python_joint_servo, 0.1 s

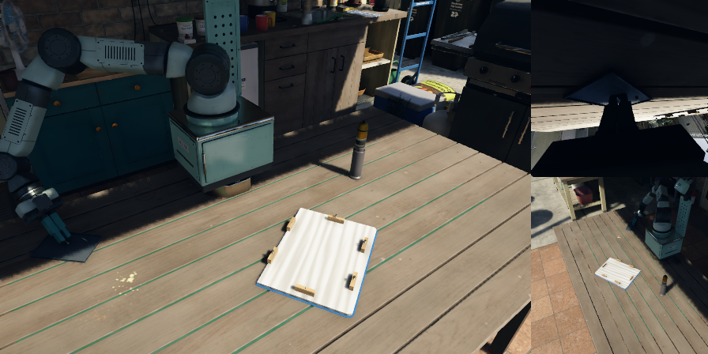R joints 121 77 29 81 5 54 -132, 22 -500 23, 63 25 -73, -37 93 0, 6. Camera 930 -479 697, -69 47 -55, 56 83 1
arm.servo_j([2.115, 1.338, 0.510, 1.410, 0.089, 0.940, -2.308])
arm.gripper.move(0.006)

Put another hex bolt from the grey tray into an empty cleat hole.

arm.servo_j([2.111, 1.302, 0.513, 1.445, 0.099, 0.932, -2.282])
arm.gripper.move(0.000)
